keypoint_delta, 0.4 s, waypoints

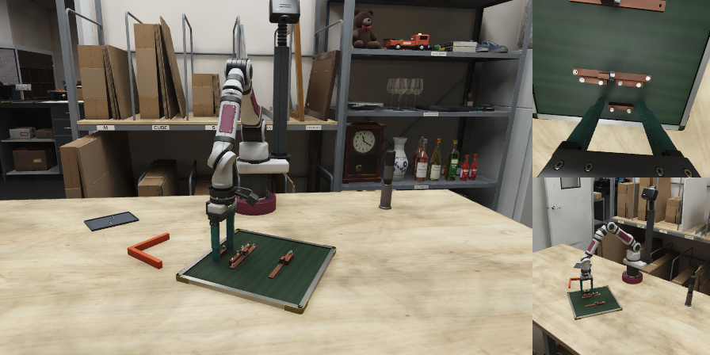R -105 426 858, 0 100 1, -39 1 -92, 60. Camera 1212, 0 25 97, 100 -2 0

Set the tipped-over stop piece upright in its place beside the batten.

R499501501497500486507499508
